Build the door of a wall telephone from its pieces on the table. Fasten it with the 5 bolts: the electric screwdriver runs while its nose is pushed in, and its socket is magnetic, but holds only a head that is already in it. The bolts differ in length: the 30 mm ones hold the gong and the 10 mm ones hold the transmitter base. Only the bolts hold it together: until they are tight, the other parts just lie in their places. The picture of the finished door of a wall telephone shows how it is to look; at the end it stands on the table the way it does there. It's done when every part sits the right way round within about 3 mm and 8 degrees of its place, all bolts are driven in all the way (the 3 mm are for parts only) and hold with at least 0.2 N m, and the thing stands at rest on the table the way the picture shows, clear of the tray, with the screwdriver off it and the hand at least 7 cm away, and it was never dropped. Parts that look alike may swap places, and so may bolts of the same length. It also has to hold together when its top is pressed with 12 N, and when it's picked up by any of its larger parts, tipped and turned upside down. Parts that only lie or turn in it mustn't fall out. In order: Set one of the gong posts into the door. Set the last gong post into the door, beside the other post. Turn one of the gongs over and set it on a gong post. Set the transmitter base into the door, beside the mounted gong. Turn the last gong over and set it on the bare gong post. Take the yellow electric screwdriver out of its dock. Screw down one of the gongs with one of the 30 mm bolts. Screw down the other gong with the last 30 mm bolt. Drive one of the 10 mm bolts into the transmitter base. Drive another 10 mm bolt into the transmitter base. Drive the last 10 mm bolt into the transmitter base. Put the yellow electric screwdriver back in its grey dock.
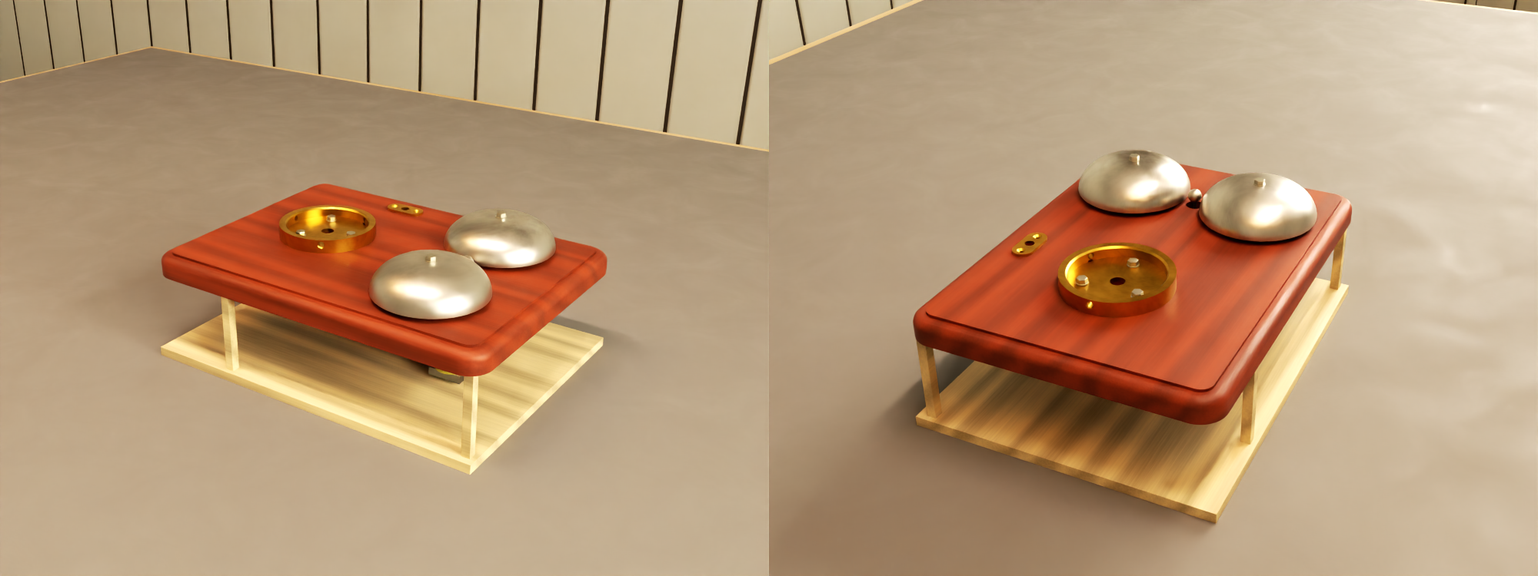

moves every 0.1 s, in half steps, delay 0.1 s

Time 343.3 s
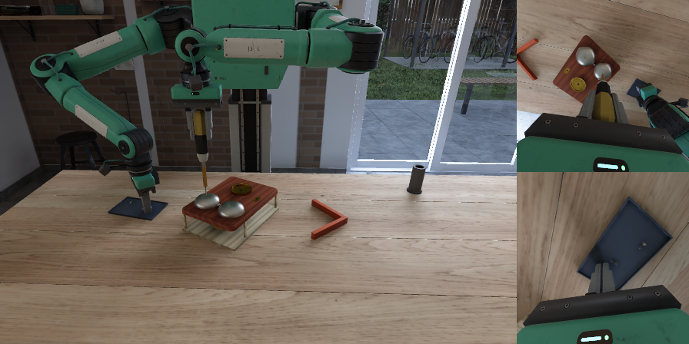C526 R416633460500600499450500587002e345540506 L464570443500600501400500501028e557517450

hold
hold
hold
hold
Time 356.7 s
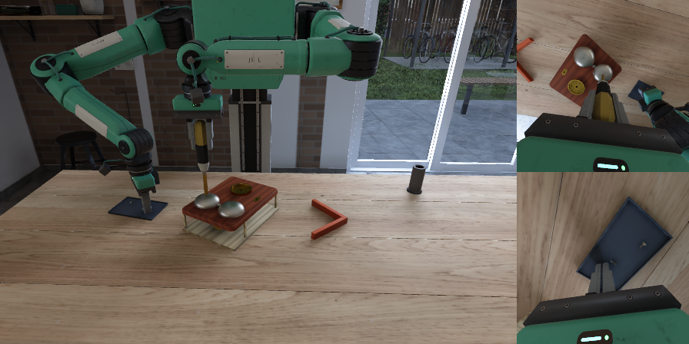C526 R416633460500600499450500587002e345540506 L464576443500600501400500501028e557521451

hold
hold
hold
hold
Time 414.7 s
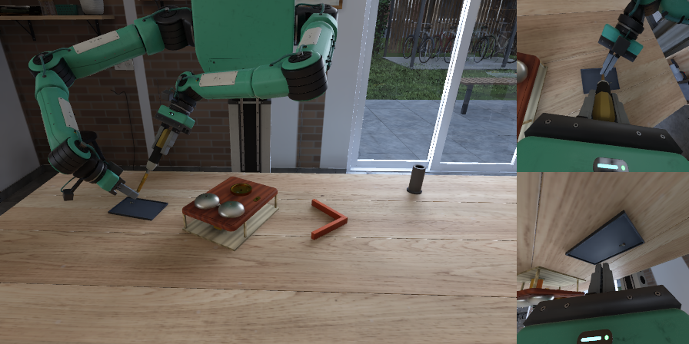C526 R408622463548577543432501574002e341538512 L425593478455579459419483555028e529534456

hold
L502500501
hold
hold
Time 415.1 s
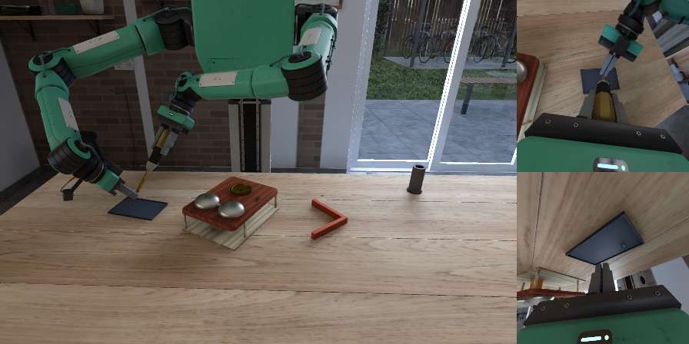C526 R408622463548577543432501574002e341538512 L425593478455579459419483556028e529534456

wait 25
L500500500
L498504499
L497506497e494498500
L497506497
L497506497
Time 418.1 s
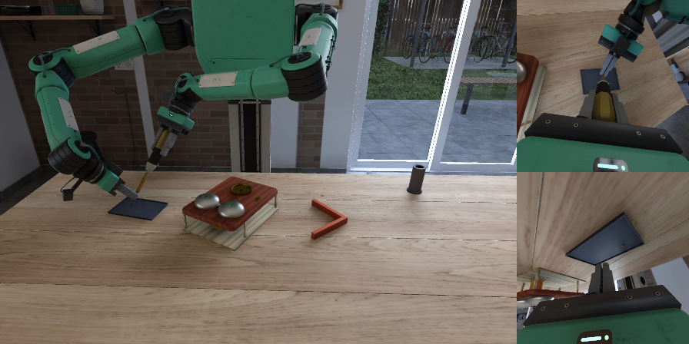C526 R408622463547577543432501574002e341539512 L424593478455579459419483556028e529534456

hold
L502500501
L505494504
R505494506502500499500 L505492504
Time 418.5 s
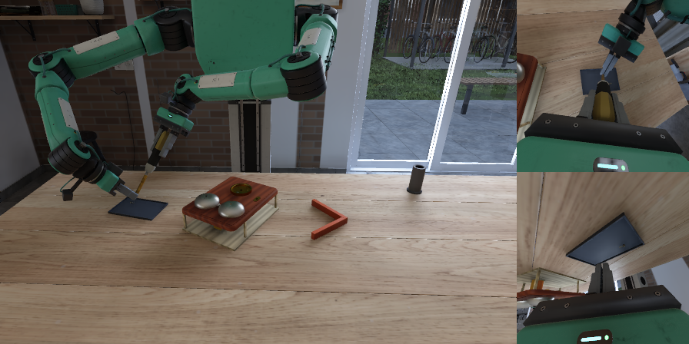C526 R408622463547577542433501574002e341539512 L424594478455579459419483555028e528534456

hold
hold
hold
hold
hold
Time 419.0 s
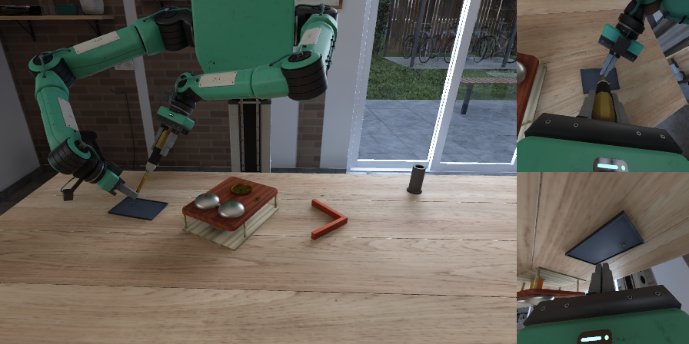C526 R408622463548577543433500574001e341539512 L424593478455580459419483556028e529534456

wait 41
R501498502500500500514
R501498502500500500509
hold
L503496503
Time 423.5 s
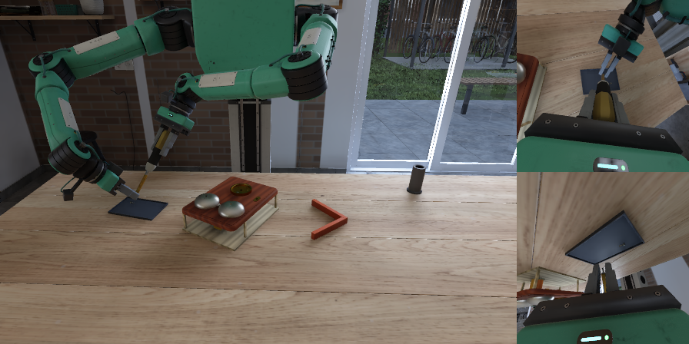C526 R408622463548576543433501574010e341539512 L424593478455579459419482556028e529534456

R498494499499502502497 L506490506498498499500
R491484495499506502500 L514480510
R492482493499514504506 L526468510499500498500
R497490497498526508500 L544456505504504493500e531464487
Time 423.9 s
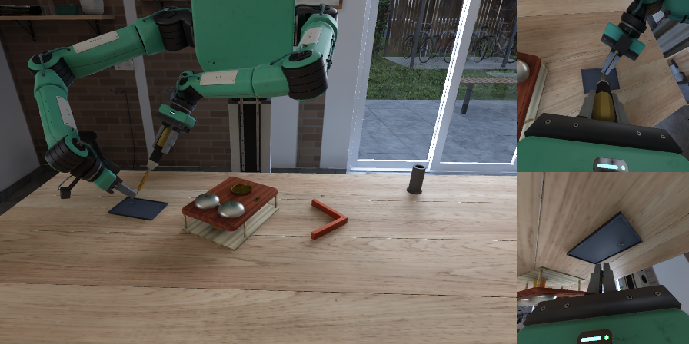C526 R406620462549577541435500576004e341538513 L426591479456579458418483555028e529533455

R502496499497532510500 L557452497507508490500
R502500499498534512500 L564456490508510486500
R502500499498536512500 L567460485510510482500e559448485
R501500498496536511500 L568458483512510483500
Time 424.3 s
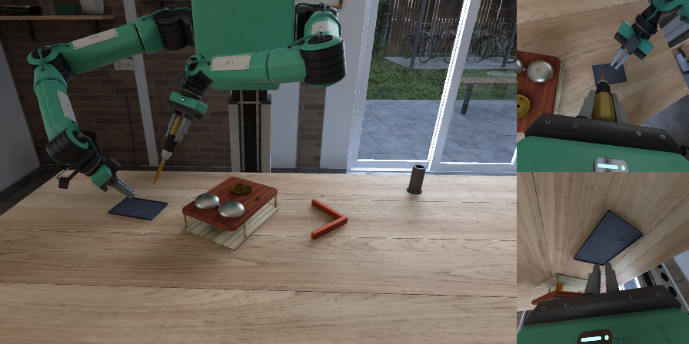C526 R406620461551582526459496591010e337534520 L440581477463587467421488560028e542522451

R500500500496536511500 L570460484512512483500
R500500500497536510500 L573462480512512483500
R500498500497536510500 L575464479512510483500e565454499
R502500501496534511500e491484516 L576468477510510480500
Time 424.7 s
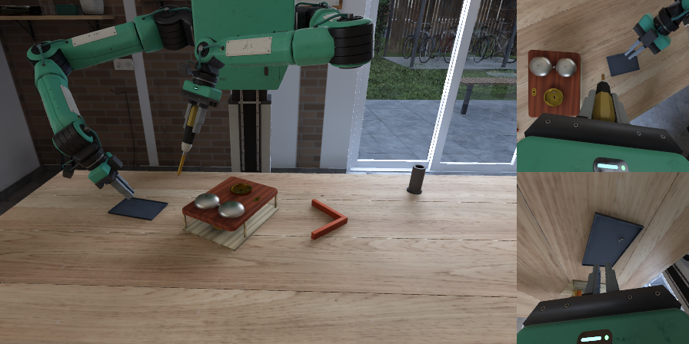C526 R406620461549586510486496599010e334532525 L456573472473594478424493565028e557512450

R499500502496534511500 L576474477510512480500
R500500500496536511500 L578482478512512483500
R501502502497536510500 L582490477512512483500
R499498502497536510500 L583490475512512481500
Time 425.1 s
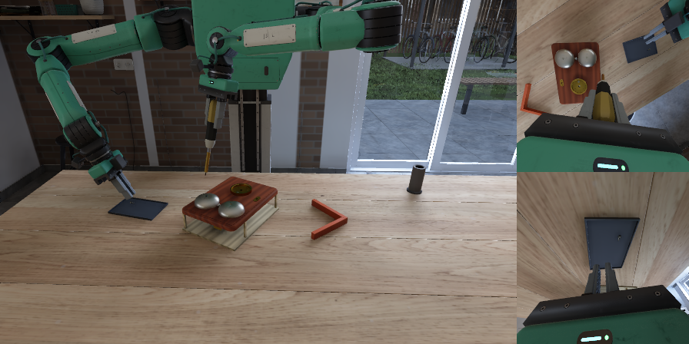C526 R406621460544590498510498599010e333529528 L470570467484598487429497571028e567506451

R497500503499536510500 L582496477512510481500
R497500503501536509500 L578502478510510482500
R499500504502536507500 L566512483509510484500
R501500504503536505500 L546526487507506490500
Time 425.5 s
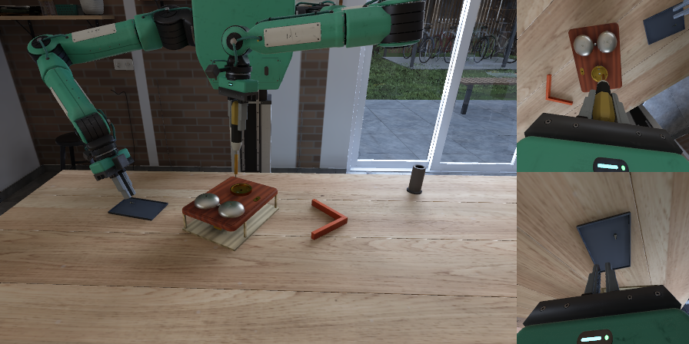C526 R405621461535593487537499593010e332528531 L487570462497600497435500576028e580504454

R499500504503536505500 L527534494
R499500504505536504500 L513532498501500498500
R499500504505536504500 L504522501
R501500504505536506500
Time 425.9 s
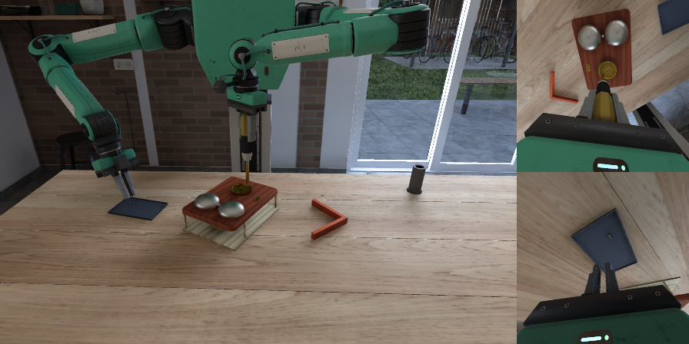C526 R404622461527594481564498577010e332528532 L492578460500600499437501577028e584509455

R501500504503538505500
R499498502503538505500
R499498504505536504500e504504489
R498498506505536504500
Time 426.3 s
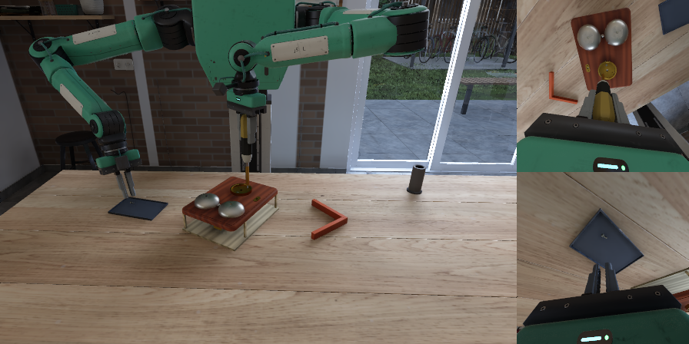C526 R404622462519596477581498559010e332530532 L492578460501600499437501577028e584509455

R496498505503536505500
R498500508505536506500
R498500506505538504500
R498500506503538503500
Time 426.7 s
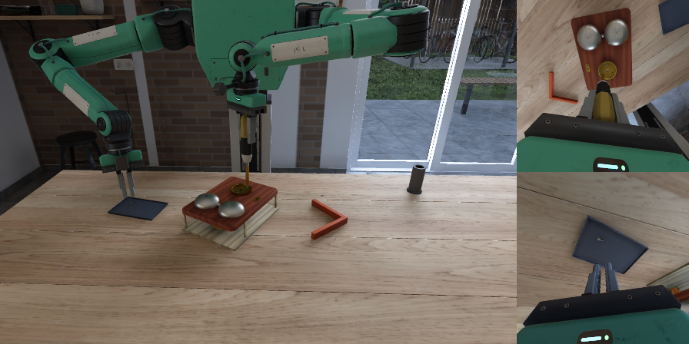C526 R403622463510597477594499534010e333531530 L492578460501600499437501577028e584509455

R500500508504536501500
R500498508504536499500
R500498506504536499500
R501500509504536499500
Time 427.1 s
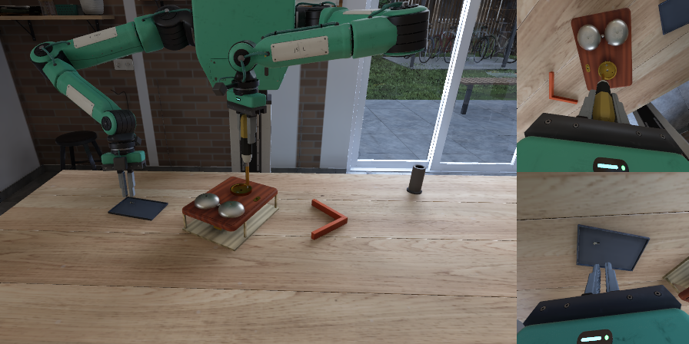C526 R403622464503598478600498506010e333533529 L492578460500600499437501577028e584509455

R501502509504536499500
R500500506504536499500e506506487
R498500506506536500500
R498500508506536500500
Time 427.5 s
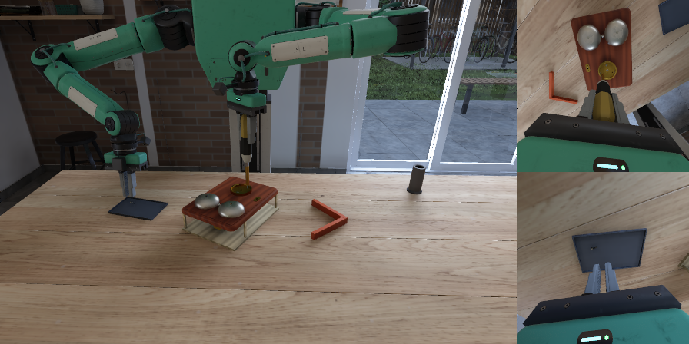C526 R402623465498598482598497478010e334535528 L492578460501600499437501577028e584509455

R500500508504536499500
R500498508504536499500
R500498508504538499500
R502500507504538499500
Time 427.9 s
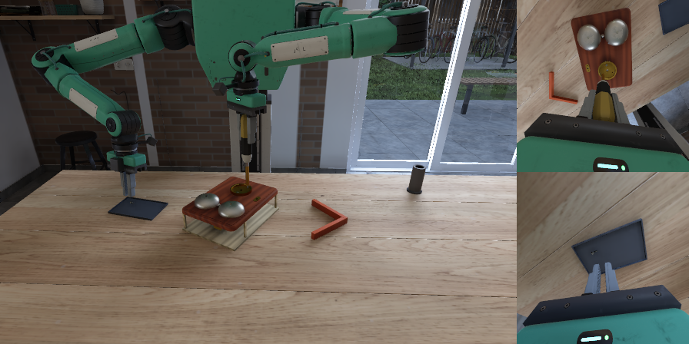C526 R402623466495599487588498452010e335537527 L492578460501600499437501577028e584509455

R502500507504536499500
R500498506504536499500
R502498507502536499500
R501500509502536499500
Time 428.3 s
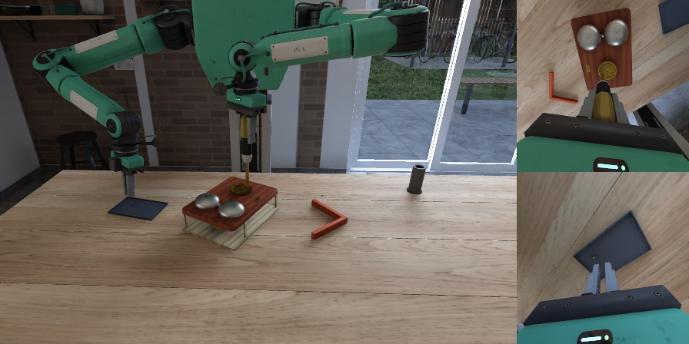C526 R402623467493599492570499429010e336539526 L492578460500600499437501577028e584509455

R502500507501536496500e501500496
R503498505501536496500
R504498507501536496500
R504500507501536496500
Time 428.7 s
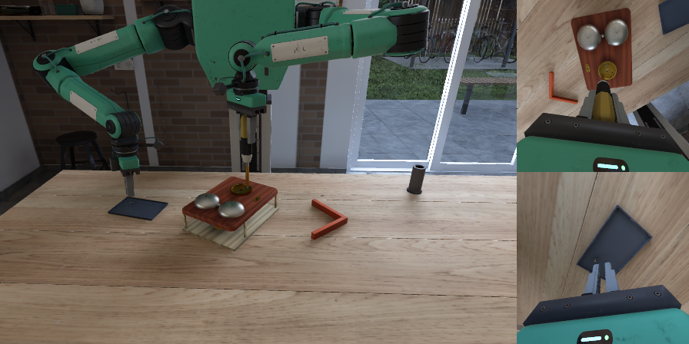C526 R402624468494600495548498412010e336539526 L492578460501600499437501577028e584509455

R502500507501536496500
R502500507501536496500
R502500507501538496500
R502498507501538496500
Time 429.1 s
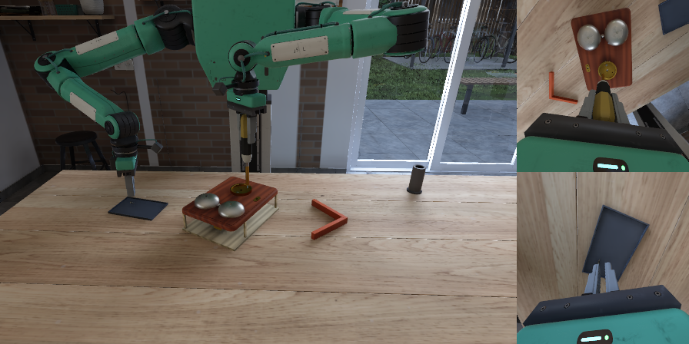C526 R402624470496600498517498402010e336540527 L492578460500600499437501577028e584509455

R502498507501536496500
R503500505501536496500
R503502505501536496500
R503502505501536496500
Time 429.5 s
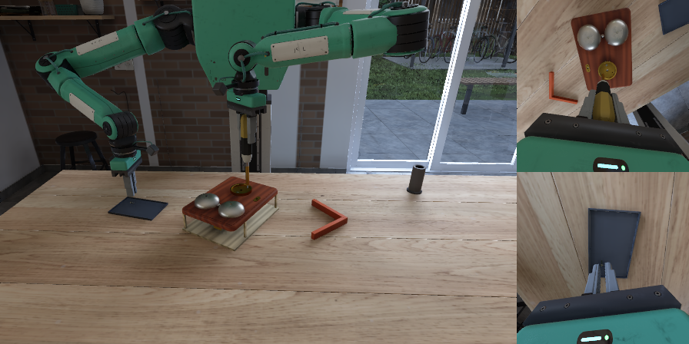C526 R402625471499600499493499400010e336541528 L492578460500600499437501577028e584509455

R503510505501526498500
R503526505500512500500e504508495
R503528505
R501514502
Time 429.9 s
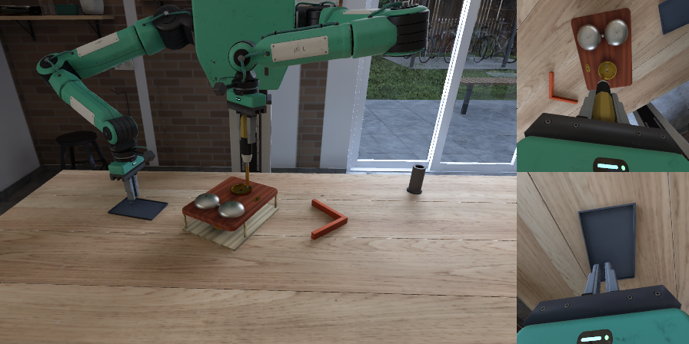C526 R403629471500600500477500403010e336542529 L492578460501600499437501577028e584509455

R501502502
hold
hold
hold
hold
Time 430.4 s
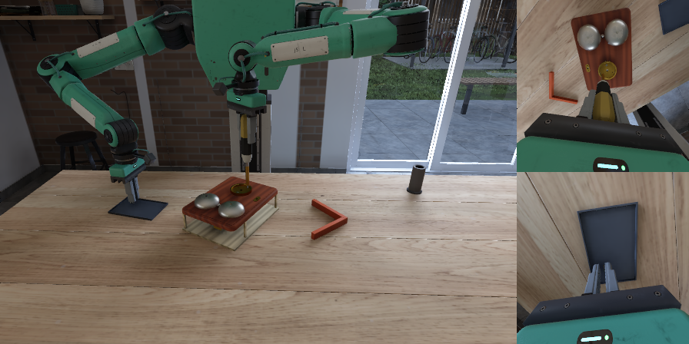C526 R403630471500600500477500403010e336543529 L492578460501600499437501577028e584509455

hold
hold
hold
hold
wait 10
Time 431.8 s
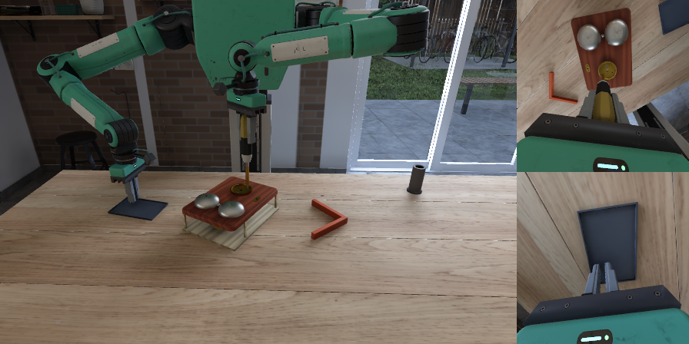C526 R403630471500600500477500403010e336543529 L492578460501600499437501577028e584509455

hold
hold
hold
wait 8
R501502502
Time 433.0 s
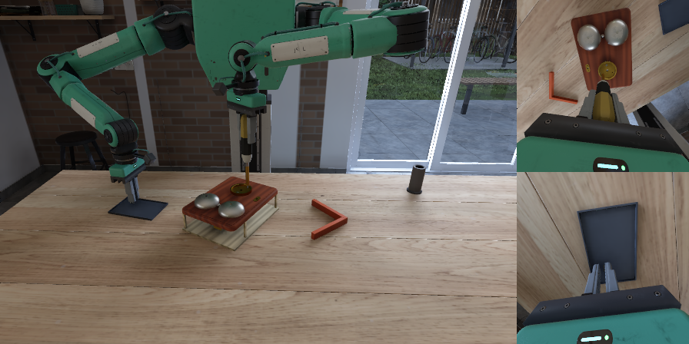C526 R403630471500600500477500403010e336543529 L492578460501600499437501577028e584509455

R500506500
R500508500
R502508501
R503506503
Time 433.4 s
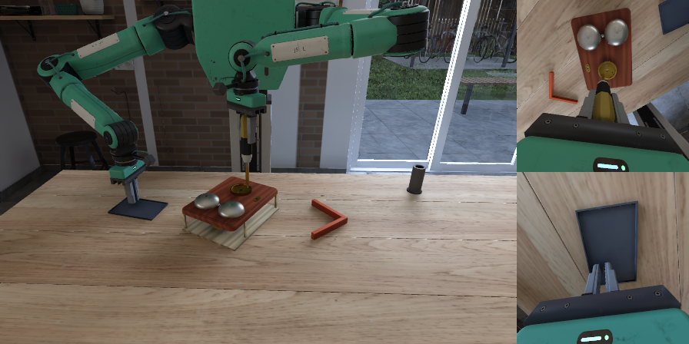C526 R402631471500600500477500403010e337543528 L492578460500600499437501577028e584509455

R501506502
R501506502
R501504502
R501502502
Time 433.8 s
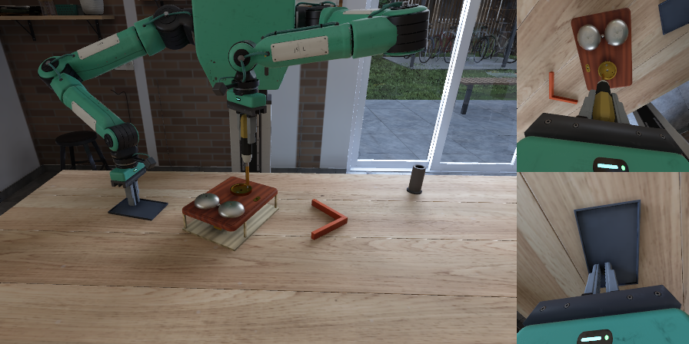C526 R402633471500600500477500403010e337544528 L492578460500600499437501577028e584509455

R501504502
R501498502
hold
hold
hold
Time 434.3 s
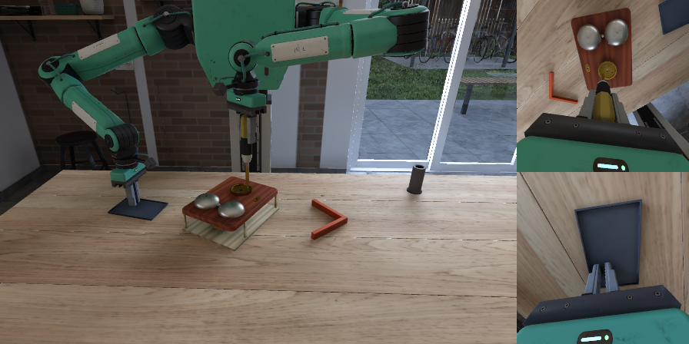C526 R403633471500600500477500403010e337544528 L492578460501600499437501577028e584509455

hold
hold
R502498501500500500490
hold
hold
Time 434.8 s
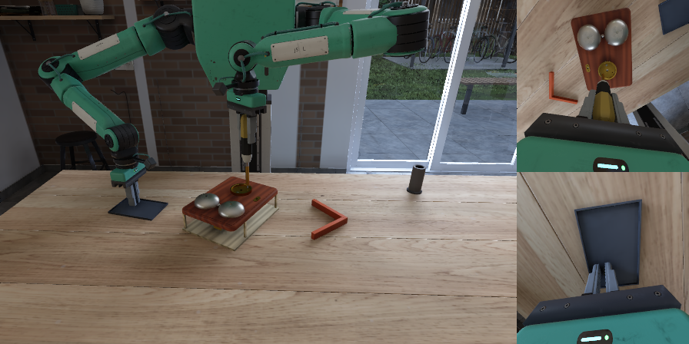C526 R403633471500600500477500403004e337544528 L492578460500600499437501577028e584509455

hold
hold
hold
hold
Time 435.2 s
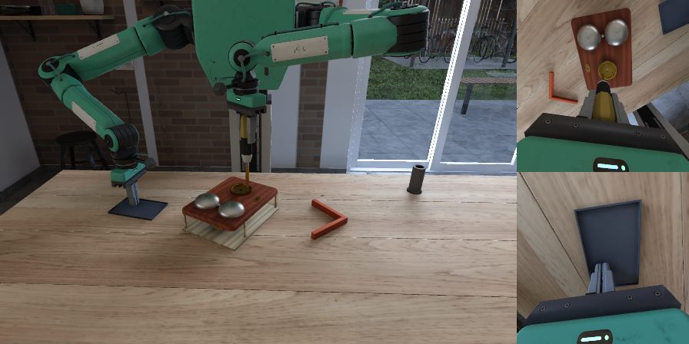C526 R403633471500600500477500403002e337544528 L492578460501600499437501577028e584509455

hold
hold
hold
hold
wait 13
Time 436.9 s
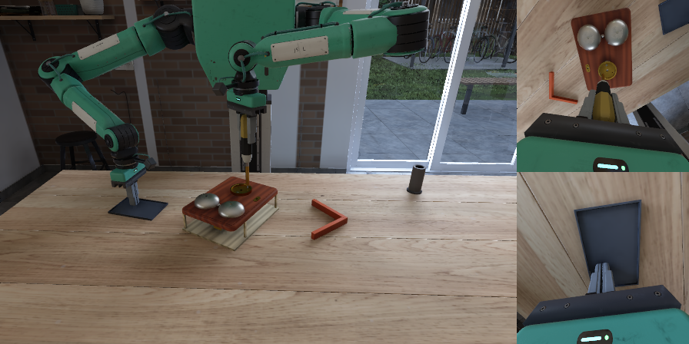C526 R403633471500600500477500403002e337544528 L492578460501600499437501577028e584509455

hold
hold
hold
hold
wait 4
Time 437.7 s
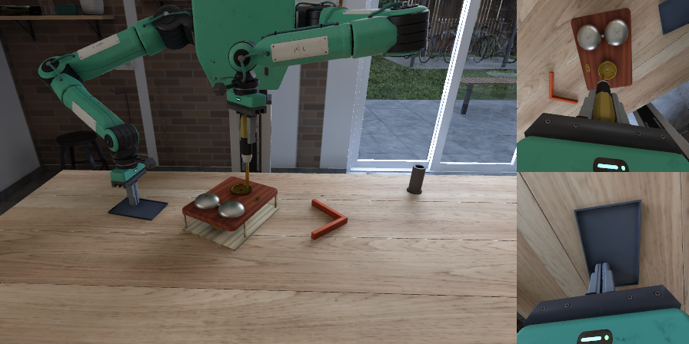C526 R403633471500600500477500403002e337544528 L492578460501600499437501577028e584509455

hold
hold
hold
hold
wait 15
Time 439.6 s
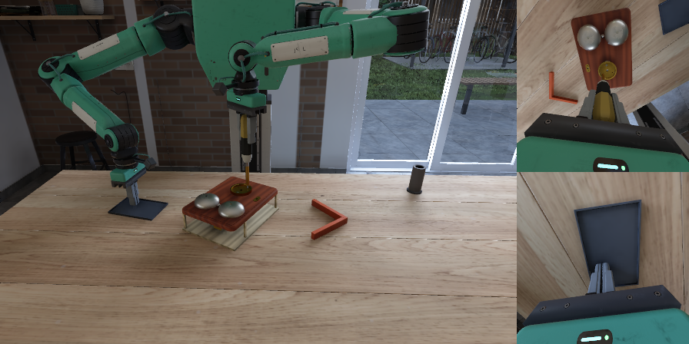C526 R403633471500600500477500403002e337544528 L492578460501600499437501577028e584509455

hold
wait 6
L502500501
L502506501
L501506502
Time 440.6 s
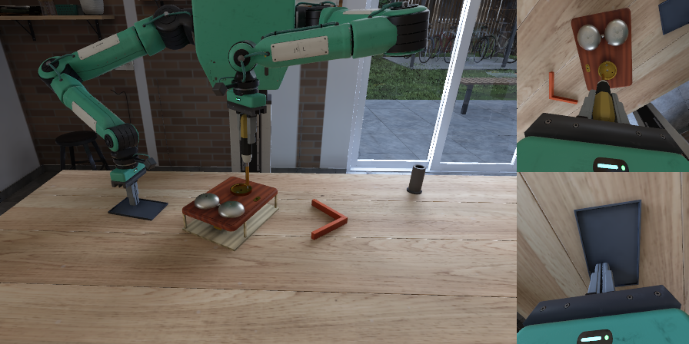C526 R403633471500600500477500403002e337544528 L492578460501600499437501577028e584509455

L503504503
L502500501
L502498499
L501498502
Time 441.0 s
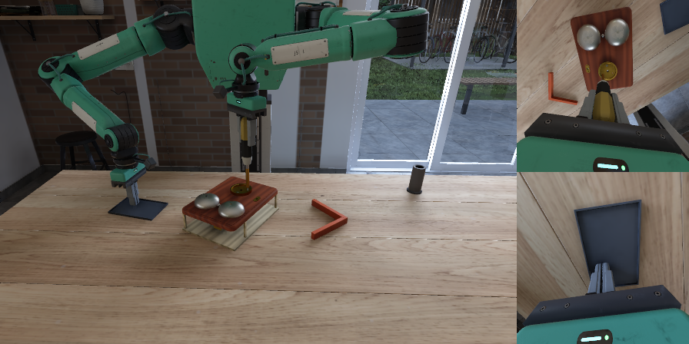C526 R403633471500600500477500403002e337544528 L492579460501600499437501577028e584510455

L502498507
L503498505
L504496501
L500496500
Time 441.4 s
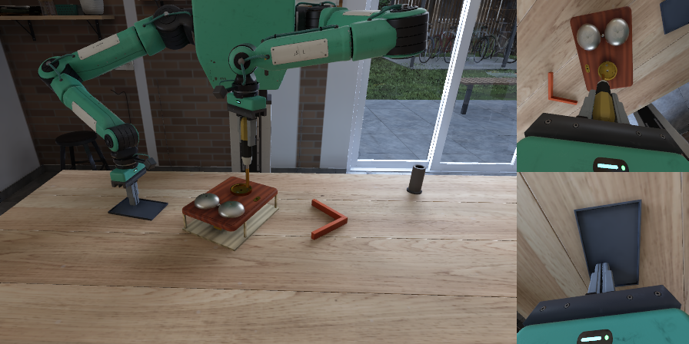C526 R403633471500600500477500403002e337544528 L492580460500600499437501577028e584510455

L498498501
hold
L503500503
L506502502
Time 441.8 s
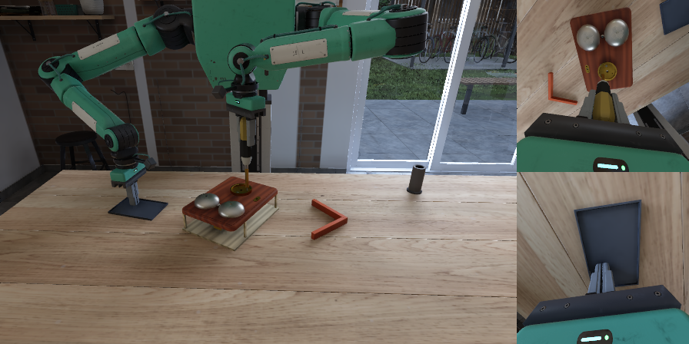C526 R403633471500600500477500403002e337544528 L492579460501600499437501577028e583510455

L506504502
L504506501
L501506502
L501506502
